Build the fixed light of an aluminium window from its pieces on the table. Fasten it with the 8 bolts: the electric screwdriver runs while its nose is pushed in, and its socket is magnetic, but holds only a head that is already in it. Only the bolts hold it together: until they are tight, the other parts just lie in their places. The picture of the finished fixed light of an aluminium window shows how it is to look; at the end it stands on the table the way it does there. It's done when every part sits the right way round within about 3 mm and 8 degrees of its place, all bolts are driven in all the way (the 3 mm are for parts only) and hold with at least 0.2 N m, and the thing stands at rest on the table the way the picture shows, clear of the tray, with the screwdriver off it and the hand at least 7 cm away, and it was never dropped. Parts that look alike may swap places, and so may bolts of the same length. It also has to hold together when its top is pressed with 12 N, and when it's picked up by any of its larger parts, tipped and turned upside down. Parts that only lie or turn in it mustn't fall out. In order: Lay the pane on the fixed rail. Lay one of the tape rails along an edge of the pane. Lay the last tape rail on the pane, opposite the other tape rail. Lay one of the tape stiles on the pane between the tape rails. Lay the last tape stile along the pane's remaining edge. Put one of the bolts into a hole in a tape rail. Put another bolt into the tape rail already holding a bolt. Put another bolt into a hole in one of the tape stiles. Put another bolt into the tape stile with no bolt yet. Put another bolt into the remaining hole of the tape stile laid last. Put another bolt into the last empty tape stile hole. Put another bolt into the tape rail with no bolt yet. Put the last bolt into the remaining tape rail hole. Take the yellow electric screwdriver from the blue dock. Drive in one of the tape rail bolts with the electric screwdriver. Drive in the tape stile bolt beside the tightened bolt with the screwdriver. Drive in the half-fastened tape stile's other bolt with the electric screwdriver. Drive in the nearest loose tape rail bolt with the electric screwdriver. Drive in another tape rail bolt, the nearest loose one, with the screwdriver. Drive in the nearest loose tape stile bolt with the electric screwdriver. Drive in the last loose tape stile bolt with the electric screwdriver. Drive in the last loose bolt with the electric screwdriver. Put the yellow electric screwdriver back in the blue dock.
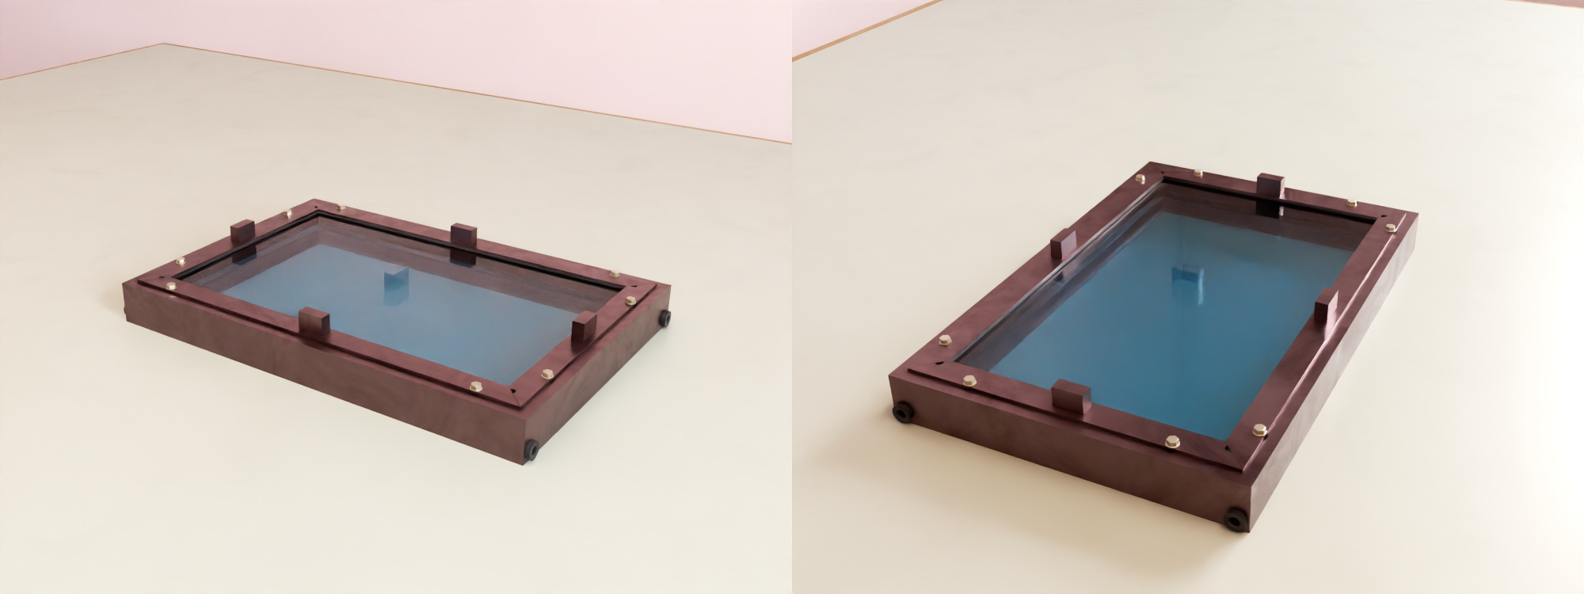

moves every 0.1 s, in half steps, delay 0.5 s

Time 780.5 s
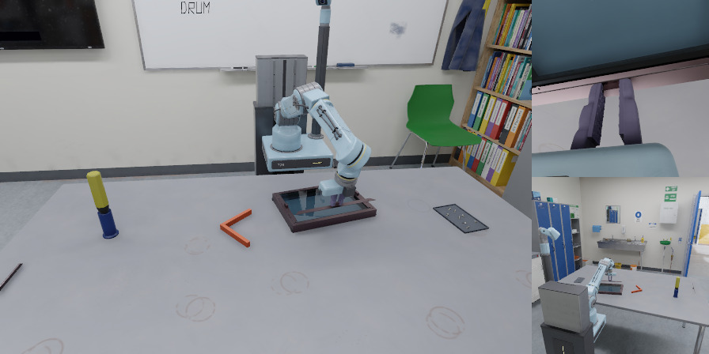C529 R559646472493598520595500530017e538576537

R499512498
R500508500
R500506500
R502504499
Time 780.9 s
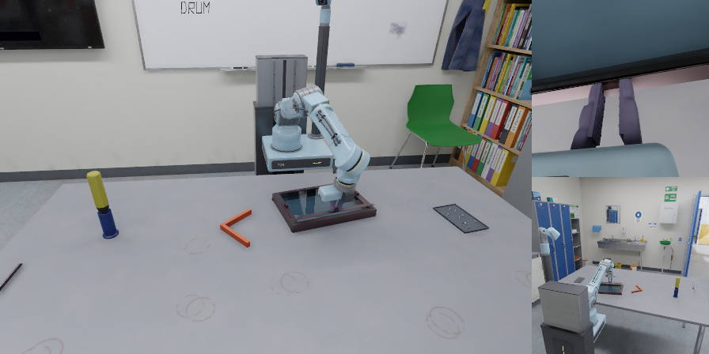C529 R559652471493598520595500530017e538578536

R502502499
R500502500
hold
hold
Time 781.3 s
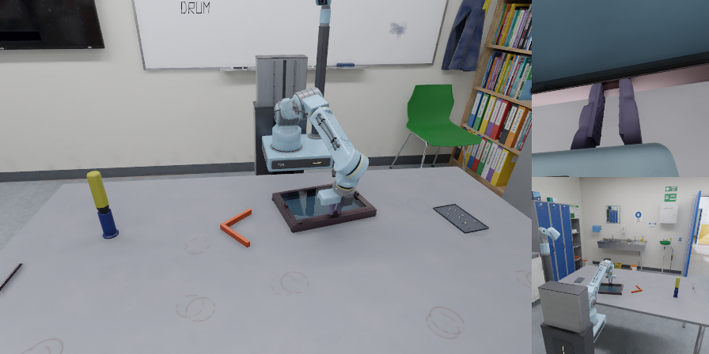C529 R558654471493598520595500530017e538580535

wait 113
R501502502500502500500
R499502503
R499502503
R499502503
R500502504500502500500
R500502504
R500502504
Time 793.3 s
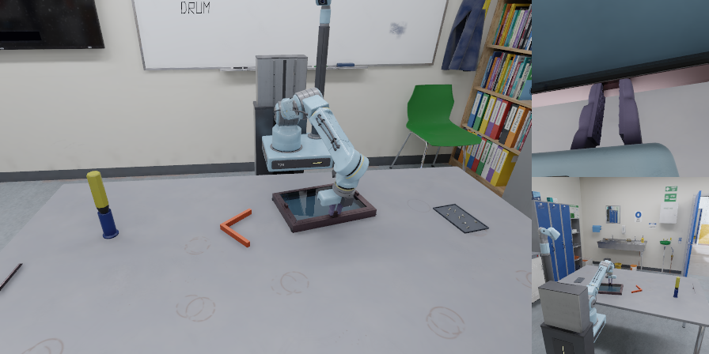C529 R559655471494598520596500529017e538579535

hold
R499504503
hold
hold
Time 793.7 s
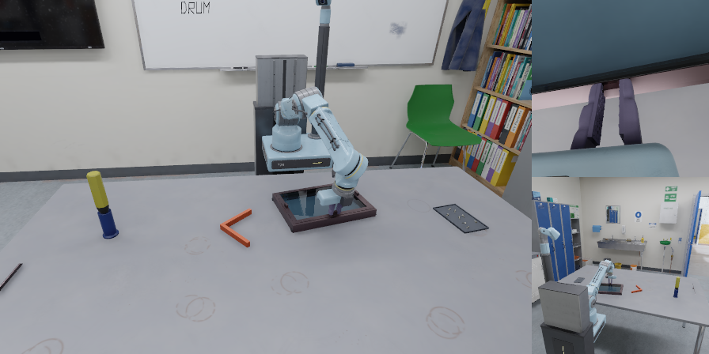C529 R558655472494598519596500529017e537578535

R500504500
hold
R499504498
hold
R499504498500502500500
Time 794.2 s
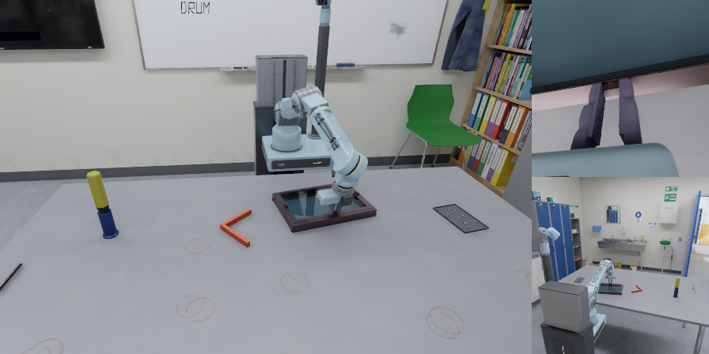C529 R558655472494598519596500529017e537578536

hold
R500504500
hold
hold
